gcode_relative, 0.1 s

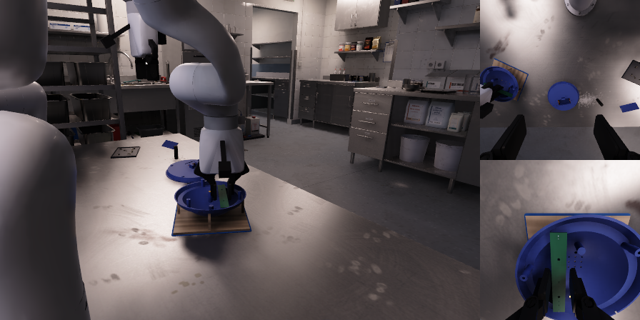R 428 -34 69, 1 2 -100, -89 45 -1, 27. L 358 250 322, 0 1 -100, 0 100 1, 89. Camera 101 -587 343, 54 79 -30, 83 -56 1

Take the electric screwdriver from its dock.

T1 G91 G1 X0.0 Y0.0 Z0.0 A0.0 B0.0 C0.0 S27.0
